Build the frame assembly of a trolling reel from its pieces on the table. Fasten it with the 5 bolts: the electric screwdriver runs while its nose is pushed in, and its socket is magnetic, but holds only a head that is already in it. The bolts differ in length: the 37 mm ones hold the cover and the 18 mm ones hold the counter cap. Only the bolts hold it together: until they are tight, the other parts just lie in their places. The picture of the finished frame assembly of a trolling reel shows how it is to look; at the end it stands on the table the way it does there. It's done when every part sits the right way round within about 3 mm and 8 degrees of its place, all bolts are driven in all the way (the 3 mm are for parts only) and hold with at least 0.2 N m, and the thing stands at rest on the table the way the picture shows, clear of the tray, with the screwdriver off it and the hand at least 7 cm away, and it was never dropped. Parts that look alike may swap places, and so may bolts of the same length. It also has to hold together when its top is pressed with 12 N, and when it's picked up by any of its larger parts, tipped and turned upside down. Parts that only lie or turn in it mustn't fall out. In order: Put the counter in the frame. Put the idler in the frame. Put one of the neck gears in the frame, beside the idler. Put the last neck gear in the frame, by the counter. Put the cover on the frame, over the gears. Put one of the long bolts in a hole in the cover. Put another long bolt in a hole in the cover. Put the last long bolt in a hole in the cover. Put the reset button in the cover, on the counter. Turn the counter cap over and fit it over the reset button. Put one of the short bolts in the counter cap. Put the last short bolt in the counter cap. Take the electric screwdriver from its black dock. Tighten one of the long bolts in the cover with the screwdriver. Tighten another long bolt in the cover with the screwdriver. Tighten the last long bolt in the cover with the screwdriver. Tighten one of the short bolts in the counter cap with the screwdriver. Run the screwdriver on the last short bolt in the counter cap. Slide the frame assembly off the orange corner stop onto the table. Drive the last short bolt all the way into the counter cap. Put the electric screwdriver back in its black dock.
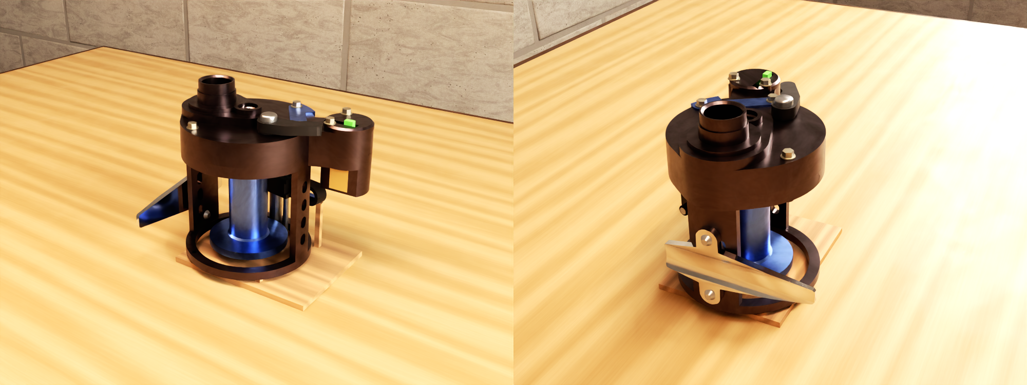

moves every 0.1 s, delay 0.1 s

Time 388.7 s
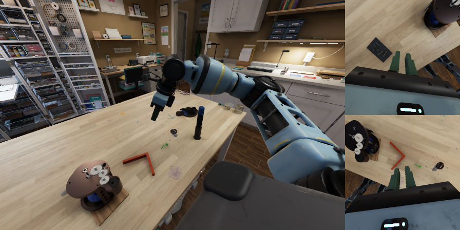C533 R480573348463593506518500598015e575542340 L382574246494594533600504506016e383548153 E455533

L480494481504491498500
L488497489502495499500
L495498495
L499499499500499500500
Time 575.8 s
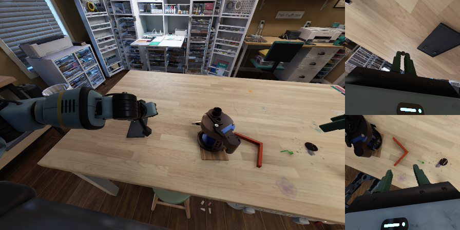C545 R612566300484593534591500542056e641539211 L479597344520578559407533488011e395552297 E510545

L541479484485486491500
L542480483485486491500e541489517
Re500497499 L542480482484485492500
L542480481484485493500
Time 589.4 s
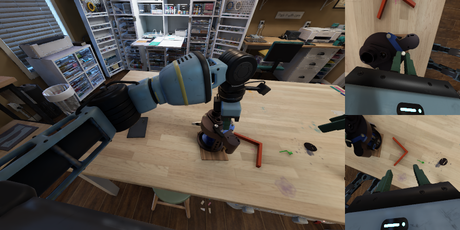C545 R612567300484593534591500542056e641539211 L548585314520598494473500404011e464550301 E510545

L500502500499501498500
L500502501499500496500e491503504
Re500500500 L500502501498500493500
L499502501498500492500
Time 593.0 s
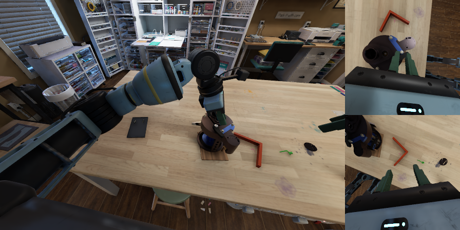C545 R612567300484593534591500542056e641539211 L544577315548587486472500404017e449557305 E510545

L500497500
hold
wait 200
E495499
E476498
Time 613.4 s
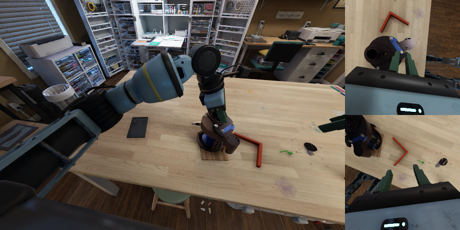C545 R611567300484593534591500542056e641539211 L544576315548587486473500404017e449556305 E510545

E446496
E412493
E384491
E366490
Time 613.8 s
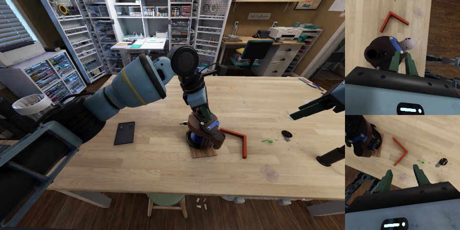C544 R590567326476593529578500563056e641539247 L521577323550587498497500400017e431557290 E495544

E361490
E370490
E392492
E424494
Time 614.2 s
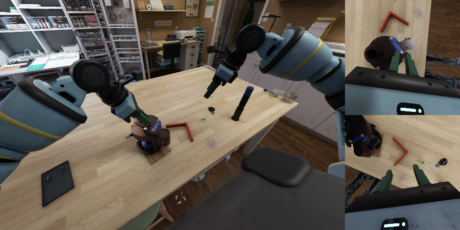C541 R519568359464593511530500595056e605541321 L464578319543587526553500415017e407558241 E462541

hold
hold
hold
hold
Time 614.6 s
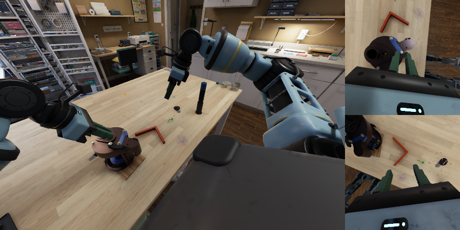C540 R493569360463593504510500599056e585541340 L446578310537587534569500427017e406558223 E451540

hold
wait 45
R500501500500501500495 L499500499
R500505503497506500500 L494499493499497501500
R501511507494512499491 L487498485498494501500
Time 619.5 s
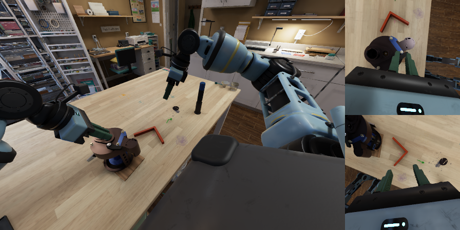C540 R492569361463593503514502599051e584541340 L444578309535587534570500429017e405558221 E450540

R502518511490519499500 L478497477498491501500
R503523513487525499500 L471496471497488501500
R505526515486528498500 L468495467496487501500e479496468
R505526515486529498491 L467496465496486501500
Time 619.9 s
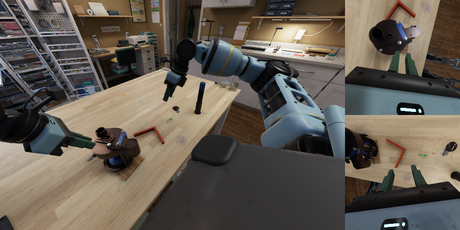C540 R494579366466594499547518586046e584543341 L433576297528589536581498441017e397557210 E450540

R505523514487527498500 L467496464496486501500
R503520512488524498500 L468495465497486501500
R503521513488525497500 L468495466497486501500
R504524515487528496490e493501503 L467495466497486500500
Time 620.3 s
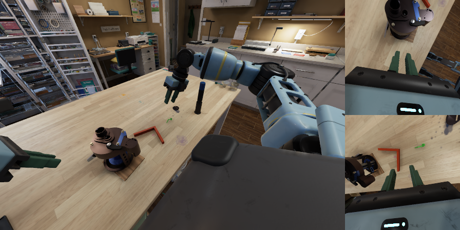C540 R496588372468594494577530556037e582545342 L419574281518591537592497461017e390557194 E450540

R503523515488527496500 L467495465497486501500
R502521514489524496500 L467496464497486501500
R503522514489525496500 L468497463498486501500
R504524515488528495497 L468496464499486501500e495495461
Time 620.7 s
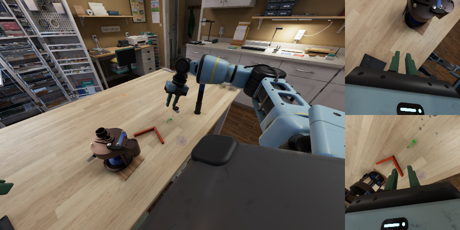C540 R497599379470595489594531515027e578547343 L404573265509592537598497482017e386556178 E450540

R505525515488529494507e488503504 L468495465499486501500
R505526515488529494500 L468495464499485501500
R504525516488530494500 L467495464499485501500
R504529515488530492500 L467496464499486501500
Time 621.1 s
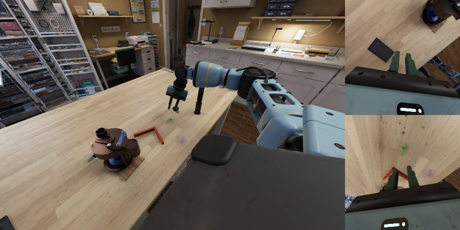C540 R499611385473595483592520467024e572550345 L390571250500593537600499504017e386554161 E450540

R502525515489528493500 L468494467500487501500
R503523515490526493500 L471495470500487501500
R503518512492521494500e484504504 L477496476500490501500
R502512508495514496500 L484498483500493500500e503499485
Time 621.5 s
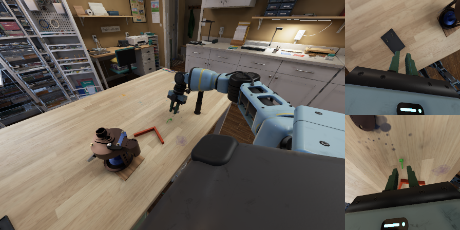C540 R501620391475594478574503432024e564552347 L378568236492593537597500522017e388552149 E450540

R501504505498508498500 L492499491500496500500
hold
R501503499
hold
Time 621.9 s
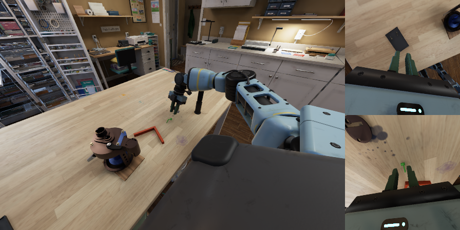C540 R501621392476594478569501427024e562551347 L376568234490593536597500526017e388552146 E450540

hold
hold
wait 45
R499502500
R497509498
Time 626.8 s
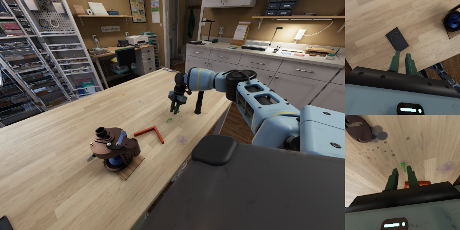C540 R501622392476594478569501427024e562552347 L376568234490593536597500526017e388551146 E450540

R495516496499499501500
R495518495
R495517495500500500500
R495514496
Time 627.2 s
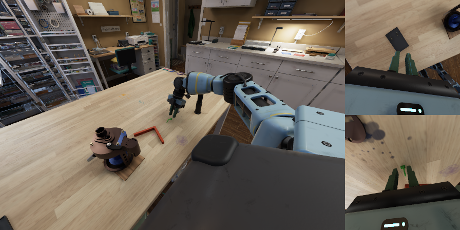C540 R499629390475594477569501428024e561555347 L376568234490593536597500526017e388551146 E450540

R496511497
R498506498
hold
hold
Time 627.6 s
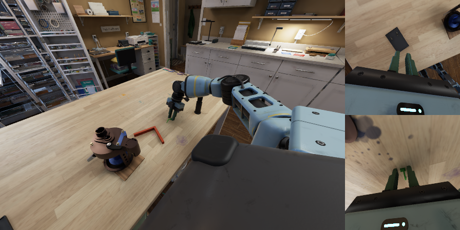C540 R498632389475594477569501428024e560556347 L376568234490593536597500526017e388551146 E450540

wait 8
R500500501500500500476
R501500501
hold
R501500501
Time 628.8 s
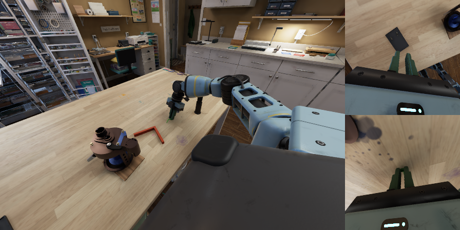C540 R498632389475594477569501428008e560556347 L376568234490593536597500526017e388551146 E450540

hold
hold
hold
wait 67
R501492500
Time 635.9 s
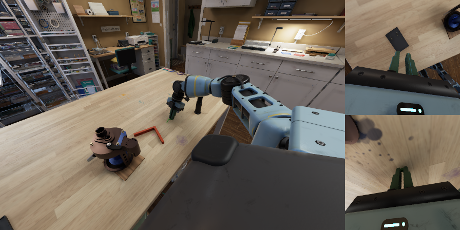C540 R498632390475594477569501428008e560556347 L376568234490593536597500526017e388551146 E450540

R500482499501499500500
R497475492502491502500
R492472483504481504500
R490476477506473506500
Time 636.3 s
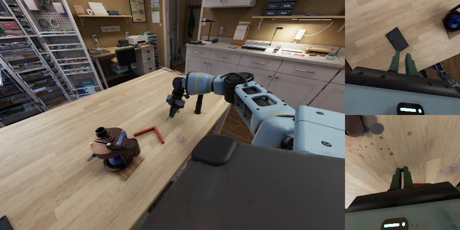C540 R497624387475594478576504435008e564552347 L376568234490593536597500526017e388551146 E450540

R488481474507469507500
R487485473507468507500
R486485473507468507500
R487486473507468507500
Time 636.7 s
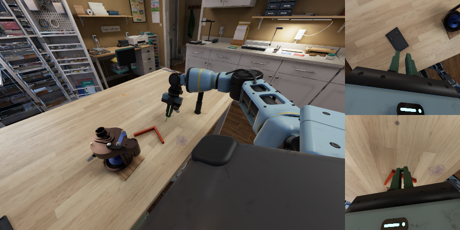C540 R491615376476594477596518477008e567550346 L376568234490593536597500526017e388551146 E450540

R487486472507468508500e502494500
R486486472507467508500
R486485472506468508500
R486485471506468508500
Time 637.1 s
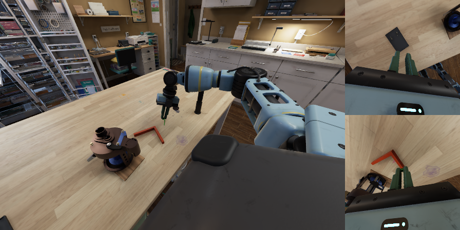C540 R485609364477594476591529528008e568548346 L376568234490593536597500526017e388551146 E450540

R487485472507468508500
R487485472507468508500
R487486472506468508500e492495501
R486486472506468508500 Le500500500
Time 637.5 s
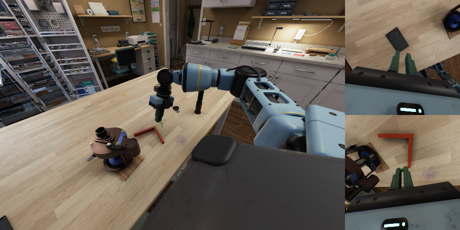C540 R479602352478594475563534570008e566547346 L376568234490593536597500526017e388551146 E450540

R486486473506468508500e489495502
R487486473506467508500
R486483474507468509500
R486486473506468509500
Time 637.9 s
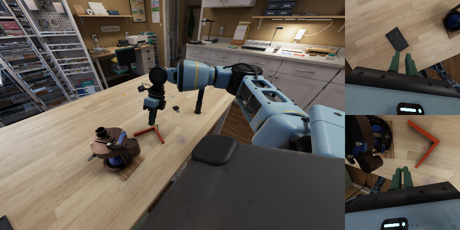C540 R473596340479594473517531594008e561546347 L376568234490593536597500526017e388552146 E450540

R487485473506468509500
R487484472506468509500e484493501
R487484471506468508500
R487485471506468509500
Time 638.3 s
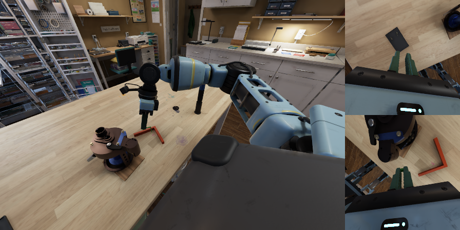C540 R467589327480594472467520592008e554543348 L376568234490593536597500526017e388551146 E450540

R487487473506468509500
R488489474505469509500
R488491476505471508500e482496499
R491500483504479506500 L500500500
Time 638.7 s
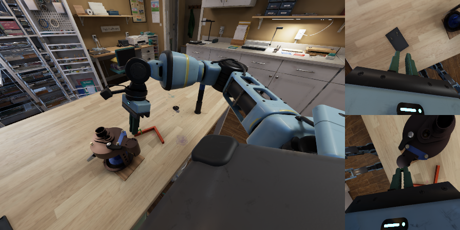C540 R462583315481594471426506567008e546542347 L376567234490593536597500526017e388551146 E450540

R495510491502489504500
R498512496
R499505500500499500500
R500501500
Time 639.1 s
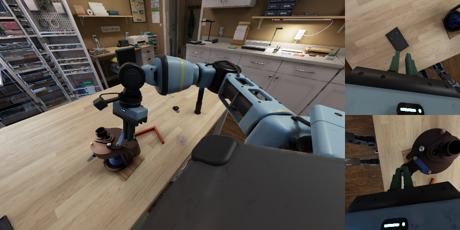C540 R459587312481594471416500554008e544544347 L376568234490593536597500526017e388552146 E450540

hold
hold
hold
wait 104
R499501500501500501500
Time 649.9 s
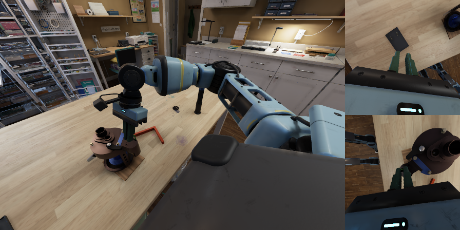C540 R459587312482594471416500554008e544544347 L376568234490593536597500526017e388552146 E450540

R499503500
R500505500501499501500
R500505500
R500505501
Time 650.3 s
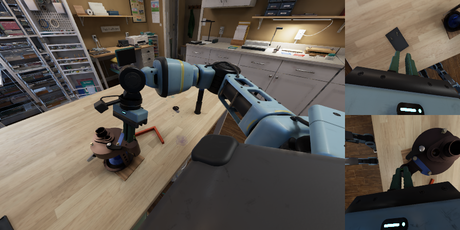C540 R459588312480594472415498553008e544545348 L376568234490593536597500526017e388552146 E450540

R499505500
R499505500
R500505500
R501505500
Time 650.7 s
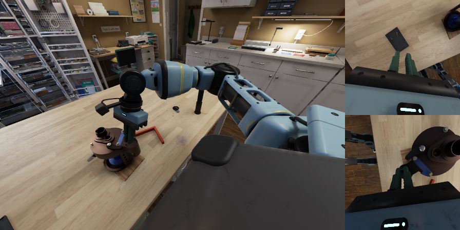C540 R459590312480594472415498553008e544546348 L376568234490593536597500526017e388552146 E450540

R500505500
R500504500
R500505500
R500504500
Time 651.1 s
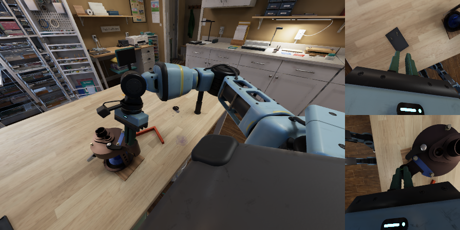C540 R459593312480594472415498553008e544547348 L376568234490593536597500526017e388552146 E450540

R500503500
R501502499
R501503499
R501503499
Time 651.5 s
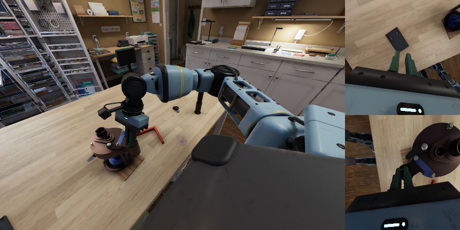C540 R459594312480594472415498553008e545548348 L376568234490593536597500526017e388552146 E450540

R501503500
R501503500
hold
hold
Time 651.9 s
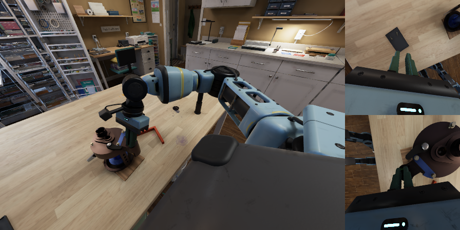C540 R459595312480594472415498553008e545548348 L376568234490593536597500526017e388552146 E450540

R500500500
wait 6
R501500500500500500514
R501500500500500500510
hold
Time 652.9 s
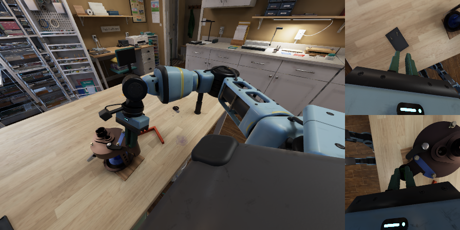C540 R459595312480594472415498553018e545548348 L376568234490593536597500526017e388552146 E450540

hold
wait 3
R501495501
R502488502
R502480502
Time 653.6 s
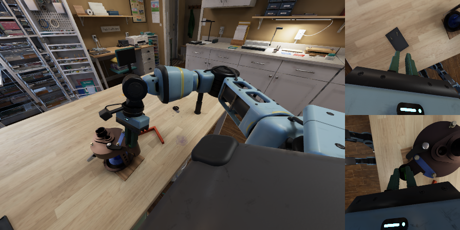C540 R460593312480594472415498553018e545547348 L376568234490593536597500526017e388552146 E450540

R501474501
R500475500
R499481500
R499489500
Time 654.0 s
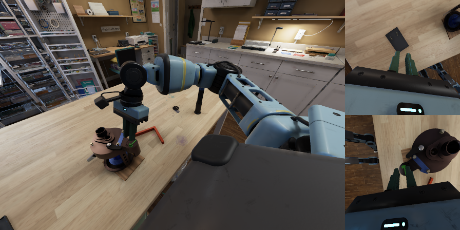C540 R460583312480594472415498553018e545544348 L376568234490593536597500526017e388552147 E450540

hold
hold
hold
hold
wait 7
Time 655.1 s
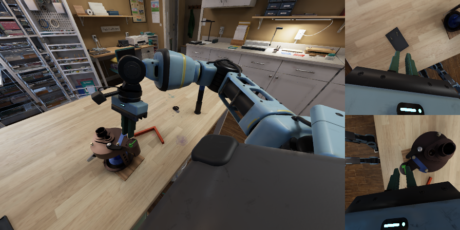C540 R460581312480594472415498553018e544543347 L376568234490593536597500526017e388552146 E450540

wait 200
B500498500
B500493500
B500486500
B500480500
B500475500
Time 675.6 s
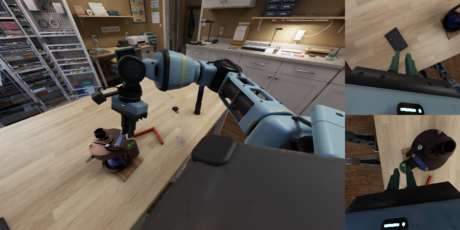C540 R460581312480594472415498553018e546543349 L376568234490593536597500526017e389552148 E450540

B500471500
B501467501
B501466501
B500467500
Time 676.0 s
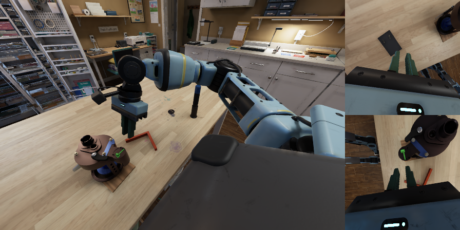C540 R460581312480594472415498553018e546543349 L376568234490593536597500526017e389552148 E450540

B500469500
B500472500
B500476500
B500482500
